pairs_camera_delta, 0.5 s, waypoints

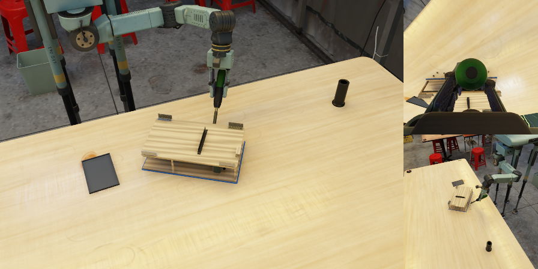R 62 -154 1402, -2 89 46, 97 13 -20, 30. Base. Camera 1713, -3 -73 -68

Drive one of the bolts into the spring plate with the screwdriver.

position x=+4 y=-10 z=-12 rotation rx=+4.1 ry=+3.6 rz=-1.0 grip=-29 | base forward=+0 left=+0 turn_left=+0.0
